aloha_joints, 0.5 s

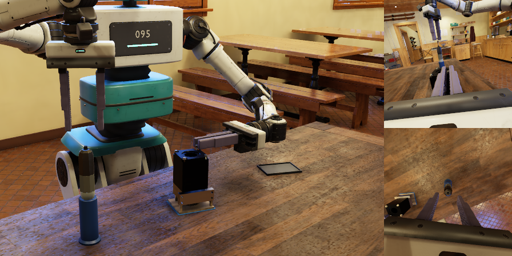R joints 108 50 -91 81 -81 104 -124, 511 -332 1024, 0 0 -100, -42 -91 0, 52. L joints 31 36 -45 89 -43 56 -91, 453 -1 911, 0 -100 1, -100 0 0, 8. Torso joints 316. Base. Camera 1440 -697 1311, -79 54 -29, 56 83 2
[0.539, 0.627, -0.785, 1.545, -0.743, 0.981, -1.588, 0.06, 1.883, 0.875, -1.590, 1.408, -1.409, 1.819, -2.161, 0.41, 0.316, 0.000, 0.000, 0.000]

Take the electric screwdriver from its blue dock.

[0.539, 0.627, -0.784, 1.545, -0.743, 0.981, -1.589, 0.18, 1.883, 0.875, -1.590, 1.408, -1.409, 1.819, -2.161, 0.41, 0.316, 0.000, 0.000, 0.000]
